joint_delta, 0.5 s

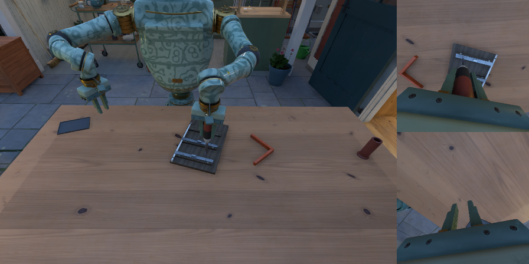R joints 82 58 -76 108 -136 114 -48, 466 -292 182, -1 0 -100, 86 -51 -1, 24. L joints 86 18 -72 61 112 -118 -117, 613 154 183, 1 0 -100, -27 -96 0, 32. Torso joints 309. Base. Camera 1135 117 690, -72 0 -69, -1 100 1

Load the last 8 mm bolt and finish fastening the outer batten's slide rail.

L482491503482471524476490
